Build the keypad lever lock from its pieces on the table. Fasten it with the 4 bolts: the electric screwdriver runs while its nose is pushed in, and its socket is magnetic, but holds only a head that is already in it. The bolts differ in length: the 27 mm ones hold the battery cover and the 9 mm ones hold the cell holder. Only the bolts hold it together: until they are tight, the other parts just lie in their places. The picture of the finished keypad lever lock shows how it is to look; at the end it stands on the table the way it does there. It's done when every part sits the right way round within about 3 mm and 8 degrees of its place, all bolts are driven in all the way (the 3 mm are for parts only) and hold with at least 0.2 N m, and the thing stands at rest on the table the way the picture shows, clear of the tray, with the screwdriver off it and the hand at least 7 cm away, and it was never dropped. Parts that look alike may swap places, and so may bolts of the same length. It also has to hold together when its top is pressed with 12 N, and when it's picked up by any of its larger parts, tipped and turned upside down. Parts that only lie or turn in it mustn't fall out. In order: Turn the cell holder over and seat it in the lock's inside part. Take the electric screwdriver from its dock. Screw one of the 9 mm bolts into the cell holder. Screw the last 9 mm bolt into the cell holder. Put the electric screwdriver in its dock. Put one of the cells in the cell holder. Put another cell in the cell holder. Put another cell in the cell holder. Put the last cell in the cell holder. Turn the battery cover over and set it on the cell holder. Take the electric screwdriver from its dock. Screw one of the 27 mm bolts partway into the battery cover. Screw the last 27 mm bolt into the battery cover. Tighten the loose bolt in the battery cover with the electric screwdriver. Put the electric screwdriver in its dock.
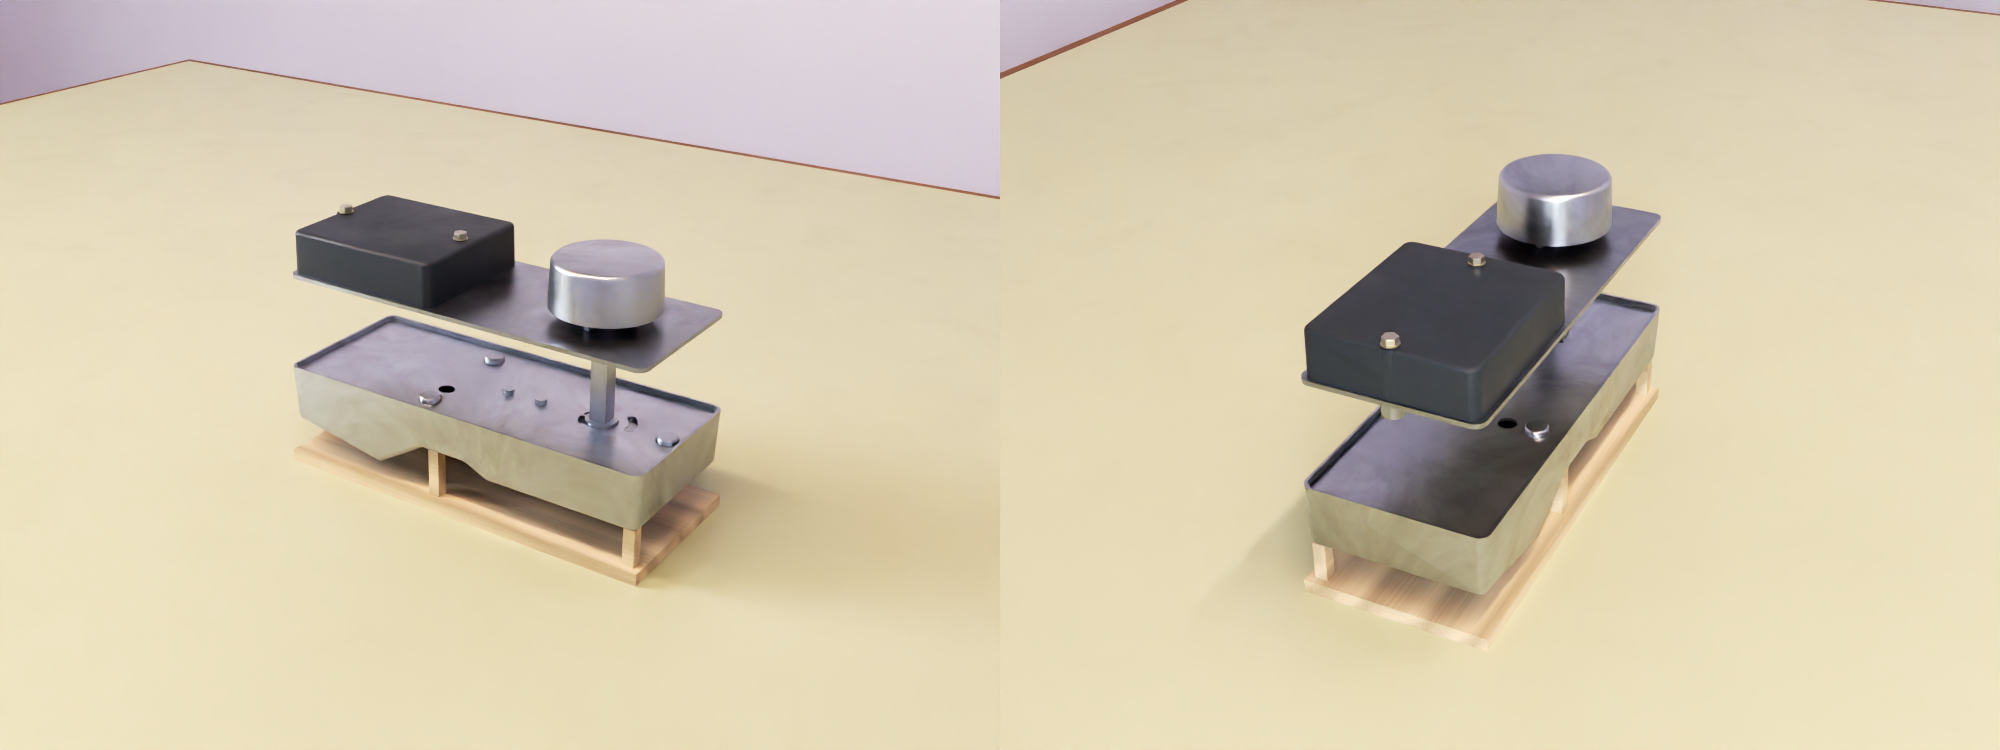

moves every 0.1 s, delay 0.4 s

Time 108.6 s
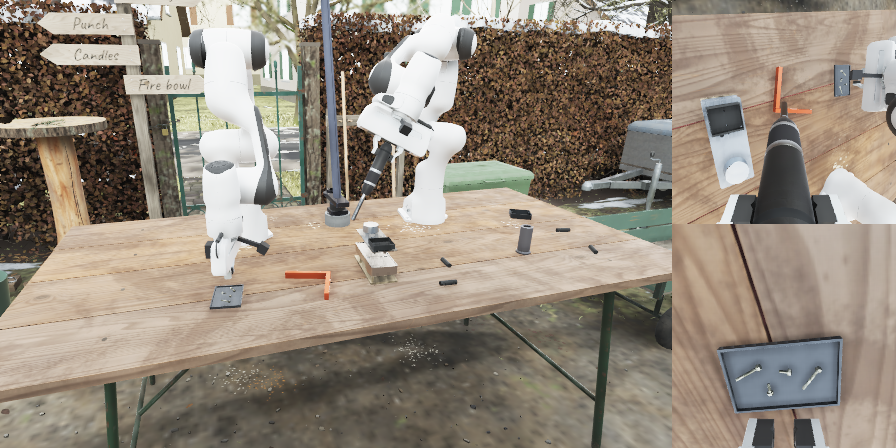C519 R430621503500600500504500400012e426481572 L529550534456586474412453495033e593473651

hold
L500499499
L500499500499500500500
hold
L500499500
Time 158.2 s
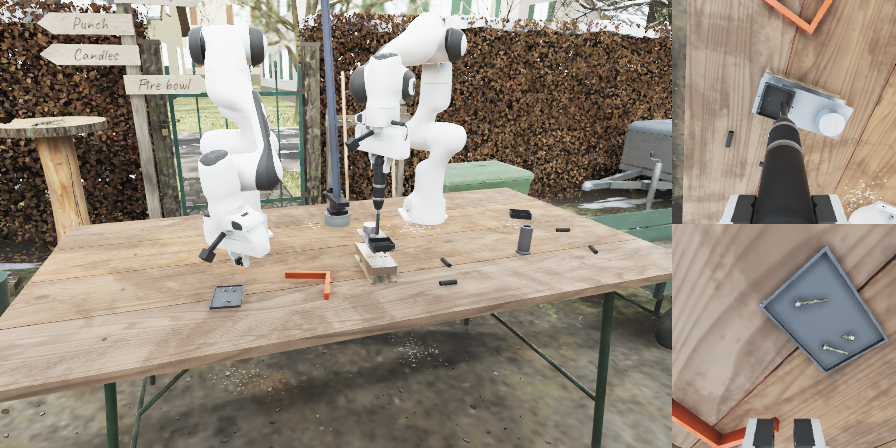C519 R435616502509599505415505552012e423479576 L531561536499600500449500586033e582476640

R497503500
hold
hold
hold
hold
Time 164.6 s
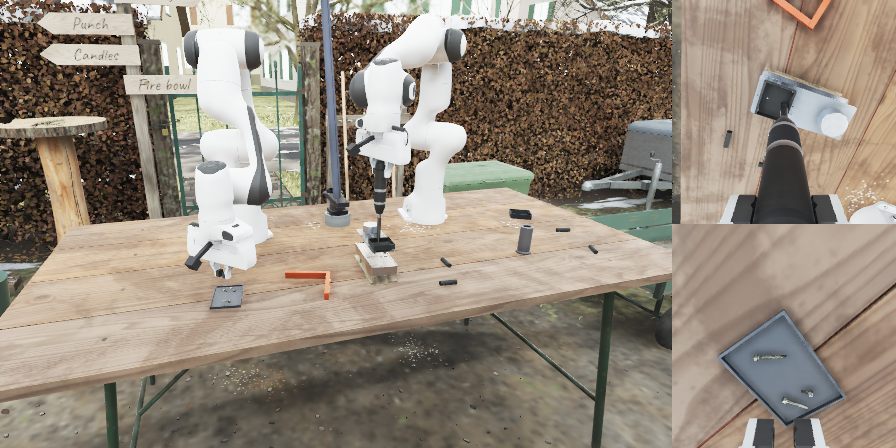C519 R427621500500600500411501546012e423481571 L532562536499600500449499586033e582476640

L500503501
L499503501
L499504500
L500499500
hold
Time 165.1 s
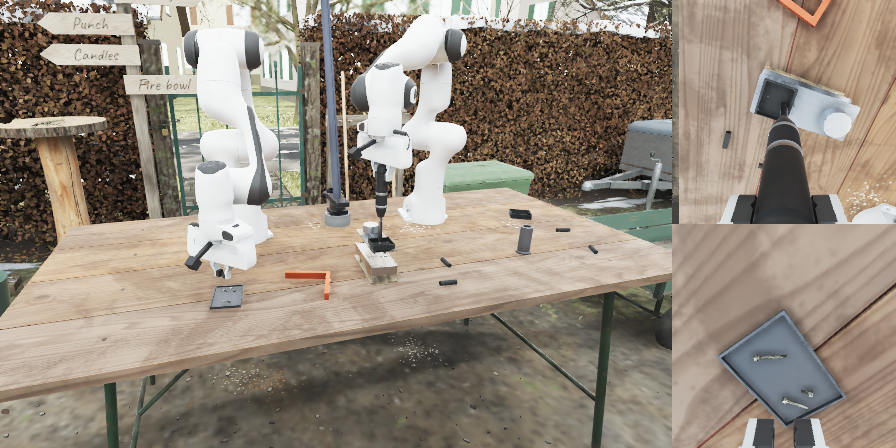C519 R427621500500600500411501546012e423481571 L533565536499600500449499586033e582476640

hold
hold
hold
hold
hold
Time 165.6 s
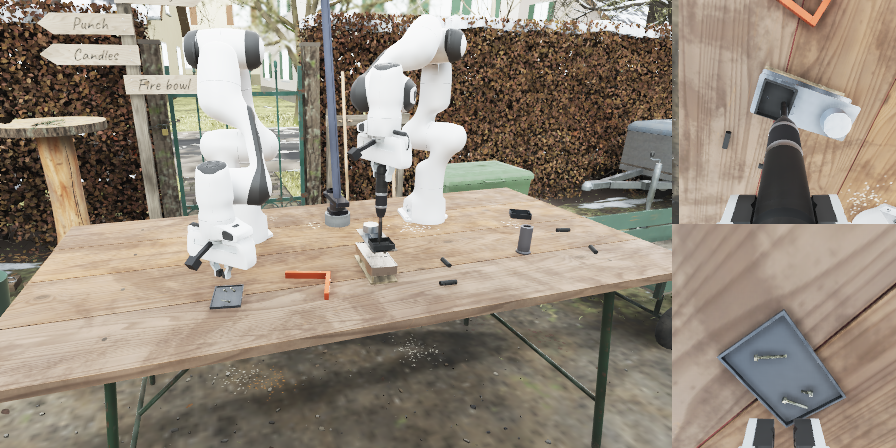C519 R427621500500600500411501546012e423481571 L533565537499600500449500586033e582476640

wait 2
L500499500501500500500
L500501500
L500504500
L500506501
L500506501
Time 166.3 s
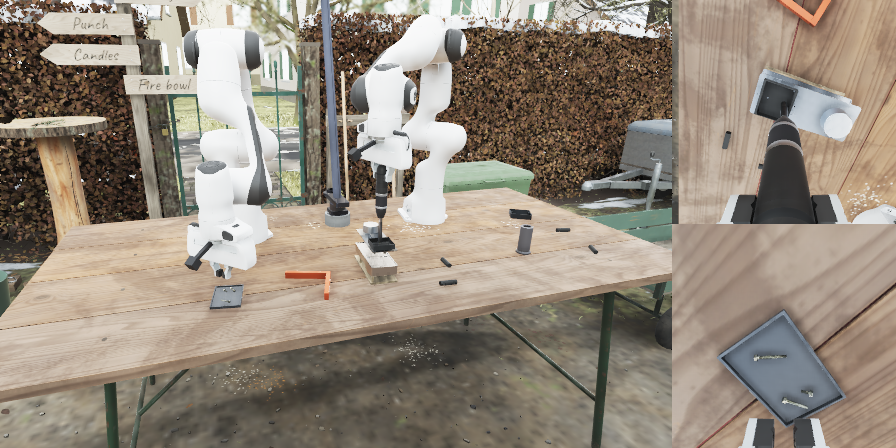C519 R427621500500600500411501546012e423481571 L533565536499600500449500586033e582476639

L500505501
hold
L500505501
L500506501
hold
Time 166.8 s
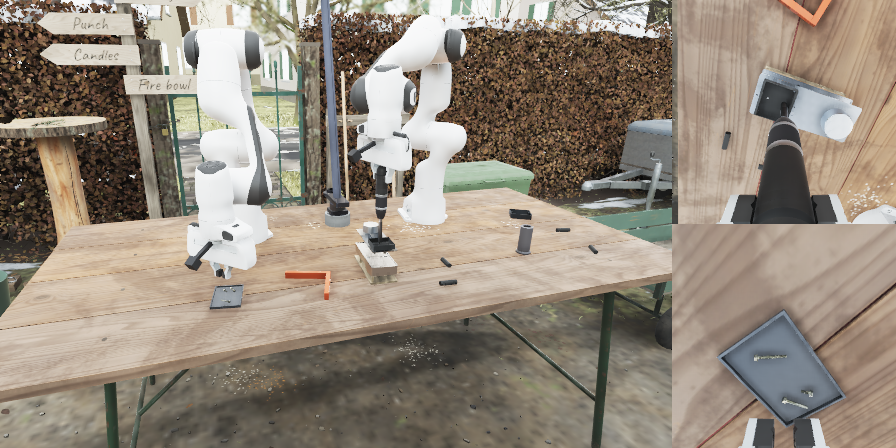C519 R427621500500600500411501546012e423481571 L533566536499600500449500586033e581476639

hold
L500506501
hold
hold
hold
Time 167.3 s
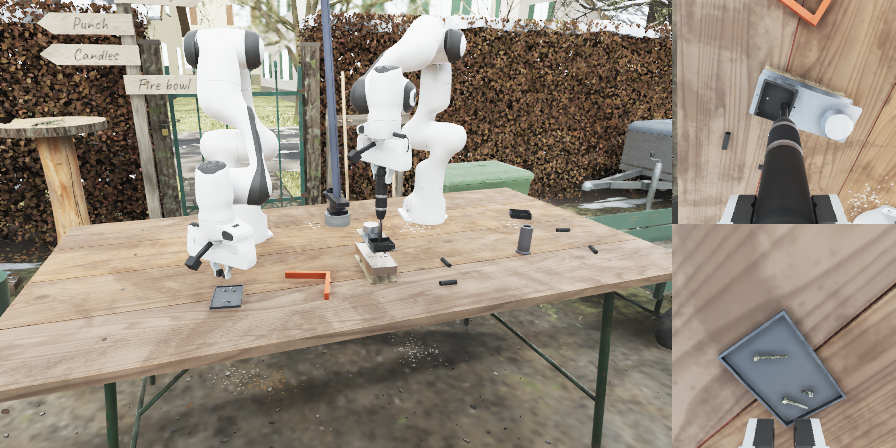C519 R427621500500600500411501546012e423481571 L533566536500600500449500586033e581476639

L500506501
hold
hold
hold
hold
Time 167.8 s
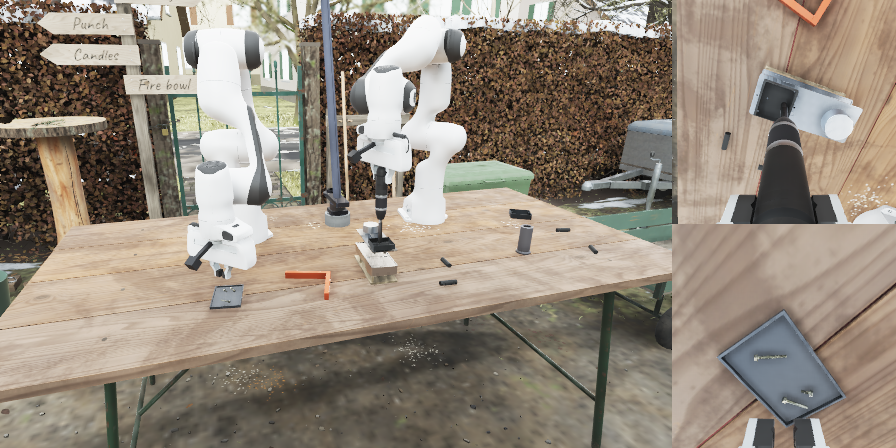C519 R427621500500600500411501546012e423481571 L533567536500600500449500586033e581476639

hold
hold
L500506501
hold
hold
